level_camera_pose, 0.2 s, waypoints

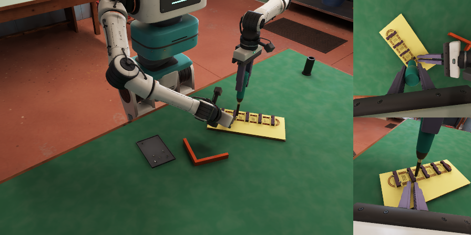R 229 825 1004, 50 63 59, 76 0 -65, 9. L 263 676 1030, 0 100 0, -66 0 -75, 35. Base. Camera 854, 1 63 78, 100 -1 0
R557706501550563559576500435009 L566669508500600500434500425035 B500500500

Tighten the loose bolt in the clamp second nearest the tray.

R557707501550564559576501435009 L566670508500600500434500425024
